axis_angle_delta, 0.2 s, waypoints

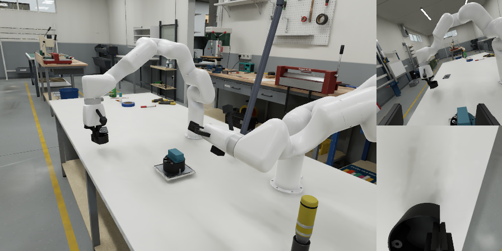R 628 -362 861, 0 8 -100, 98 20 1, 1. L 397 195 1023, 14 -99 9, -95 -16 -28, 89. Camera 908 894 1305, -52 -80 -30, -84 54 3

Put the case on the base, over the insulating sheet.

right position: -2.2 2.9 1.6; rotation: 0.92 0.13 -0.38 10.6; gripper: 0.0
left position: 0.0 0.0 0.0
